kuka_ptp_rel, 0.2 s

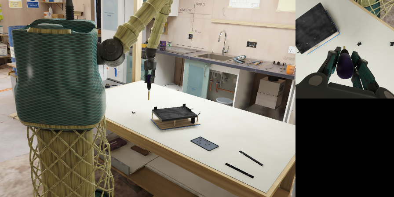R joints 149 33 -6 123 133 39 45, 534 -416 261, -17 0 -99, 40 91 -6, 32. Torso joints 753. Base. Camera -1364 -474 800, 94 3 -34, 5 -100 4

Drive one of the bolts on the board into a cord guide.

PTP_REL {A1 2.00, A2 2.81, A3 -4.43, A4 -0.98, A5 -0.12, A6 1.49, A7 -1.13}
GRIP(0.4)
SET_torso({t1 0.9})
